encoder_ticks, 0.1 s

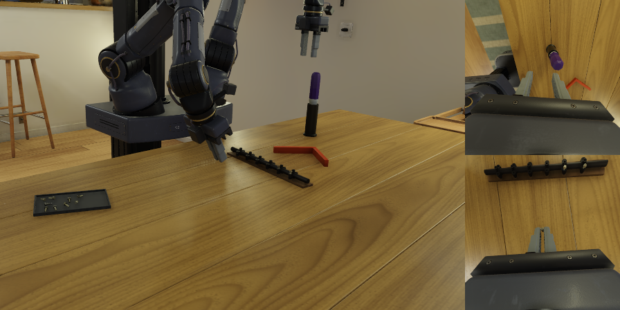R joints -17 60 -59 79 57 79 47, 533 -237 68, -3 50 -87, 99 -7 -8, 6. L joints -33 1 -41 98 -20 79 -105, 372 338 283, -1 -1 -100, 98 -18 -1, 38. Torso joints 456. Base. Camera 1264 -976 397, -65 70 -30, 72 69 5
1859,2727,1373,2949,2700,2942,2579,6,1670,2060,1580,3159,1825,2952,853,38,456,0,0,2048

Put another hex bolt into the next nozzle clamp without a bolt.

1872,2730,1430,2962,2769,2948,2595,0,1670,2060,1580,3160,1825,2952,853,38,456,0,0,2048
